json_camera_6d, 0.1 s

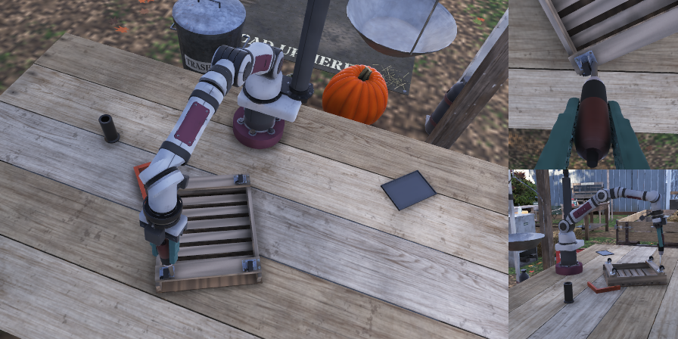R -188 178 801, -15 68 72, 92 37 -16, 30. Camera 986, 7 -56 -83
{"arm": {"position": [-0.188, 0.178, 0.801], "rotation": [0.376, -0.631, 0.678, 0.915, 0.369, -0.164], "gripper": 0.030}}

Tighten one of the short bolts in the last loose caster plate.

{"arm": {"position": [-0.189, 0.180, 0.803], "rotation": [0.376, -0.631, 0.679, 0.915, 0.369, -0.164], "gripper": 0.000}}
